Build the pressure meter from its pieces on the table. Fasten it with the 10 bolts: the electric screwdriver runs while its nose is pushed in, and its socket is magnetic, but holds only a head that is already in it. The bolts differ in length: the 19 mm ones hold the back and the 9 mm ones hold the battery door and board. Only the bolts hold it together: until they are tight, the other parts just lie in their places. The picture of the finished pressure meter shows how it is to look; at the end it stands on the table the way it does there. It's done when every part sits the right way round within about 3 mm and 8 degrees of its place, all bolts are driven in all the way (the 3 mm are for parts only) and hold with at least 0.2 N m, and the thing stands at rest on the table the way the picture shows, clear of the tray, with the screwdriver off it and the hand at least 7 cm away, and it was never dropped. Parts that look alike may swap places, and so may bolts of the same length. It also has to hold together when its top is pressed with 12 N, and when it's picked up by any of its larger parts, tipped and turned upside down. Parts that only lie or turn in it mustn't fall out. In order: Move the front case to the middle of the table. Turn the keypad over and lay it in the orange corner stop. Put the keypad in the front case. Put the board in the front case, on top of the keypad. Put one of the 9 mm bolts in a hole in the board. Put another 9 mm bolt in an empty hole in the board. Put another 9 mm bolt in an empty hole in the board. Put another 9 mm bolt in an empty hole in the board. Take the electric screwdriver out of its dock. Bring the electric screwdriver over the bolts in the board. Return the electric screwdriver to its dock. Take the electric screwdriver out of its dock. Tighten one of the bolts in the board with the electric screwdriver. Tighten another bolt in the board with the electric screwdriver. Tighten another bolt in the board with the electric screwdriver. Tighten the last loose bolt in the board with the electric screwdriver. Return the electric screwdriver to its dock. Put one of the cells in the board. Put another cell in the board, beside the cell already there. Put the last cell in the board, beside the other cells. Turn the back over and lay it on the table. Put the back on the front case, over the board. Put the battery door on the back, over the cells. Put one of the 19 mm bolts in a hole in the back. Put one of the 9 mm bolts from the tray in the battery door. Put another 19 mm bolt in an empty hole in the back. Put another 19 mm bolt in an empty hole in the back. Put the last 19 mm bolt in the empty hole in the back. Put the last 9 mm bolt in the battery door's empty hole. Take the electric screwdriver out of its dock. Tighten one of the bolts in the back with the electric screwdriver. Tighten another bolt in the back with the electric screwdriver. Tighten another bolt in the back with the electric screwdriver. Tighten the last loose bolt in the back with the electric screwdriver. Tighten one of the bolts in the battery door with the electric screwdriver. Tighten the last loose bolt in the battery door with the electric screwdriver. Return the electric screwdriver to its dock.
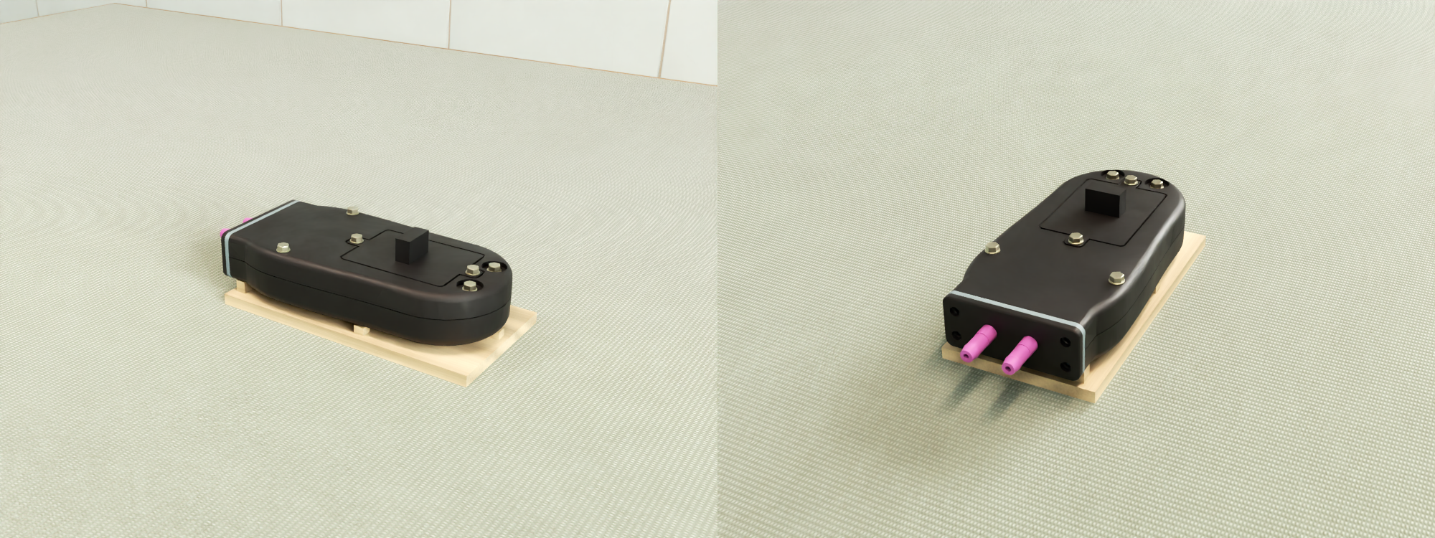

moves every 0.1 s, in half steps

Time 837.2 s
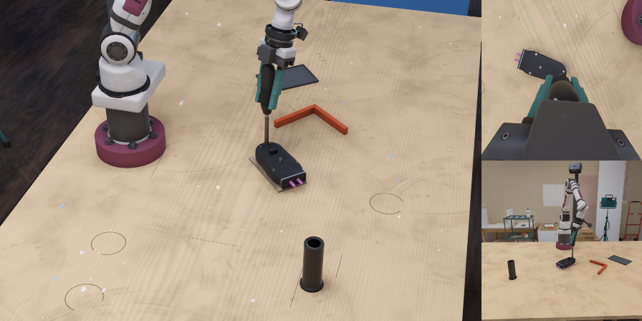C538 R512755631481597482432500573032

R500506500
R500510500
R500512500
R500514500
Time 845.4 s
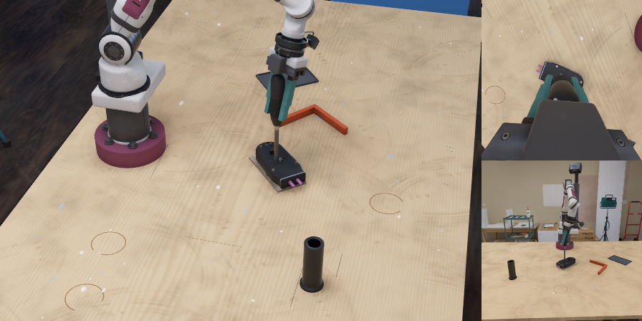C538 R517752614481597482432500573032

hold
hold
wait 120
R506500506
R512500511
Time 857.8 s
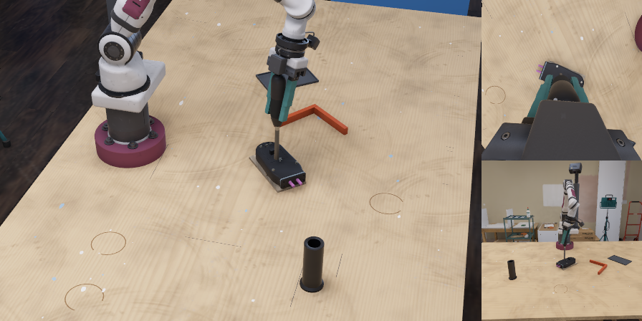C538 R517752614481597483432500573032

R512500511502498499500
R509500508
R506502505
R501504504
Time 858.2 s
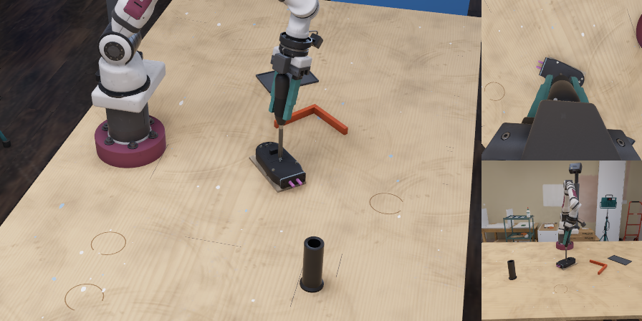C538 R519752616482597483431500573032

R501504502
R500502500
R500502500
R500502500
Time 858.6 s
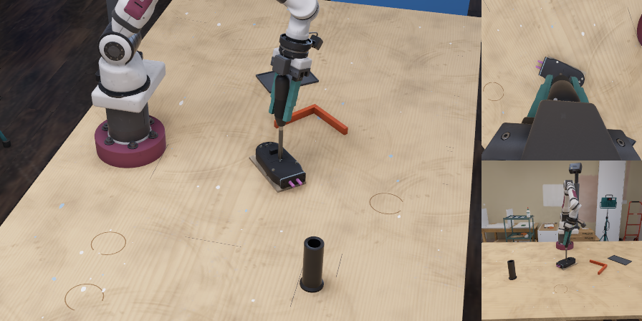C538 R519753616482597483431500573032

R501502502
hold
R499502503
R499502503
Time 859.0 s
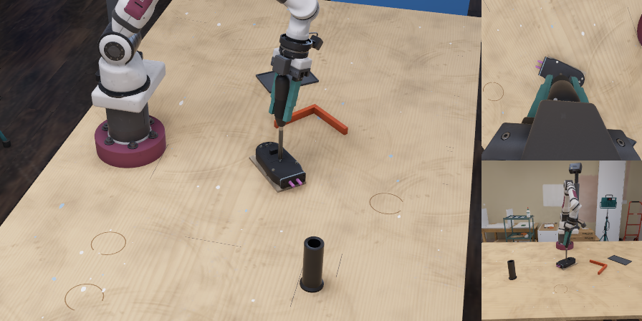C538 R519753616482597483431500573032

R499504503
hold
R500504500
R499504498
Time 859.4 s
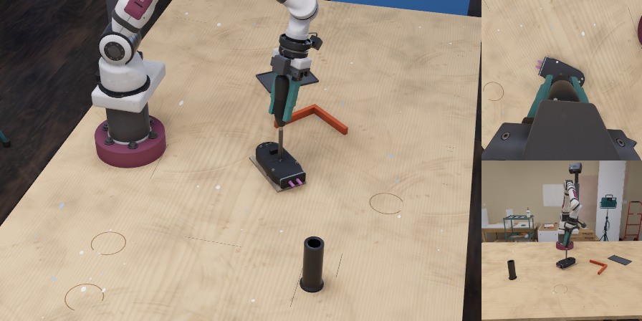C538 R519754617482597482431500573032

R501504496
R501502496
R501502496
R501502496497500499500
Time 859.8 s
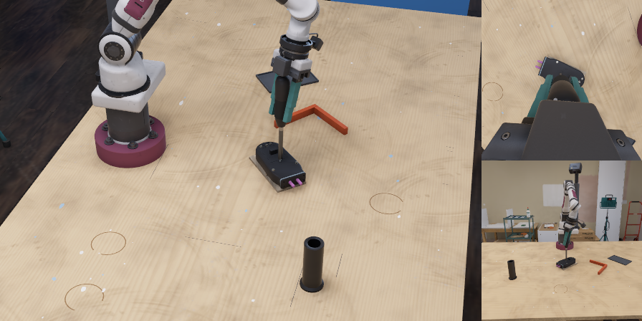C538 R519754616481597484431499573032

R501504496
hold
R500504500
R501506502
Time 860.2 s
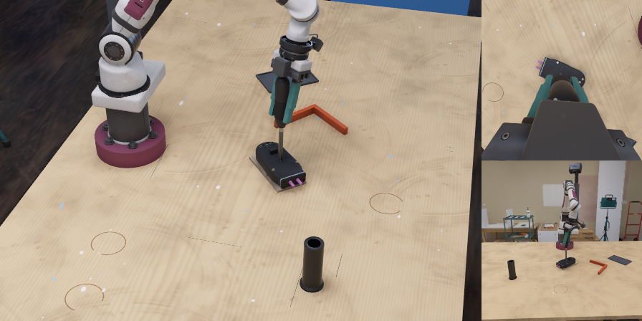C538 R519754616481597484431499573032

R501510502
R500512500
R500510500
hold
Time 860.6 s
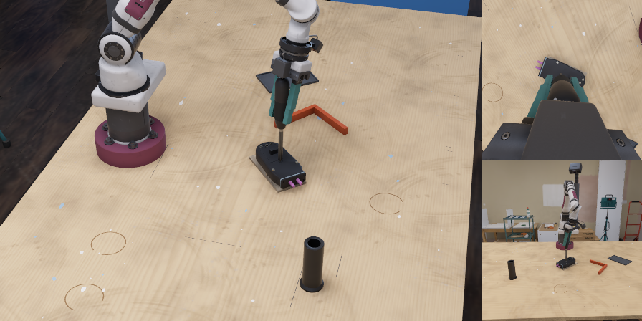C538 R519755616481597483431500573032

hold
hold
hold
hold
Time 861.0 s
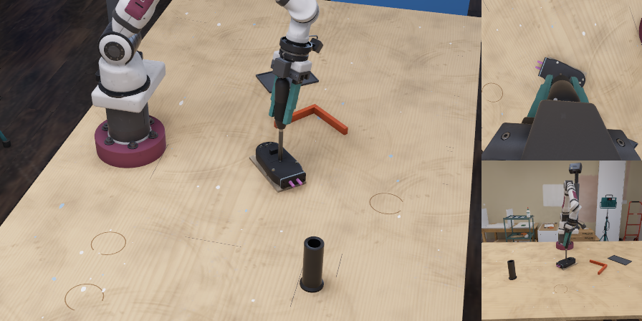C538 R519755616481597483431500573032

hold
hold
R500508500
R500512500
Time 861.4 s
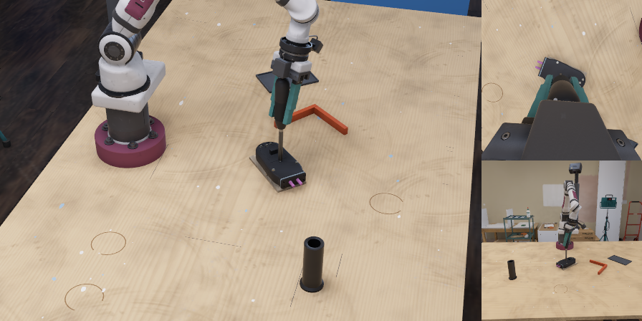C538 R519755616481597483431500573032

R500514500
hold
R499516498
hold
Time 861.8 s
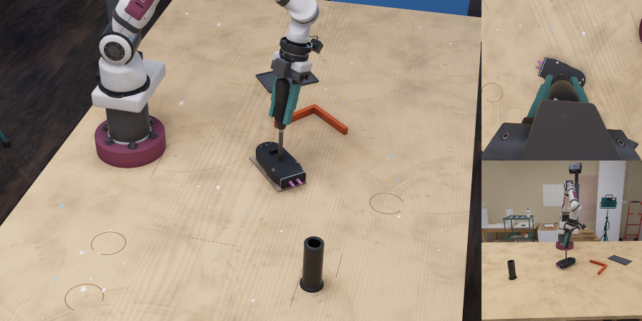C538 R519755616481597483431500573032

hold
hold
R500516500
hold
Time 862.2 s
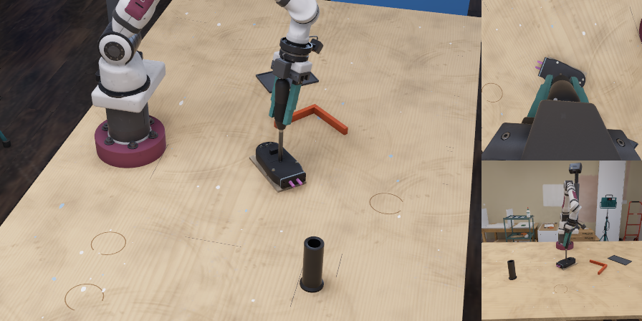C538 R519755616481597483431500573032

hold
hold
hold
R499516498
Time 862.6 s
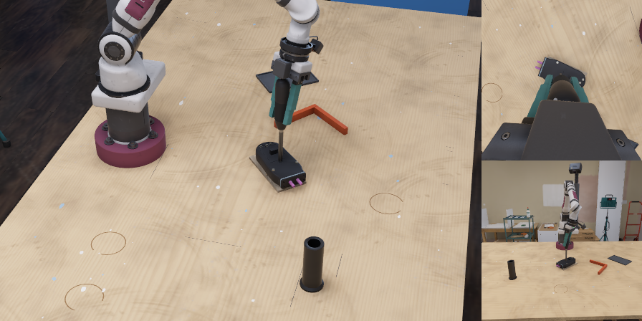C538 R519756616481597482431500573032

hold
hold
R500518500
hold
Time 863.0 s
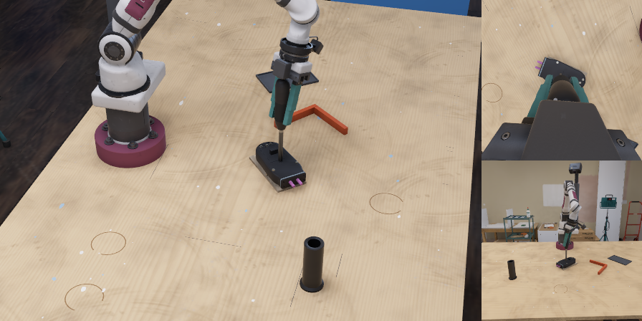C538 R519756616481597483431500573032

hold
R499516498
hold
hold
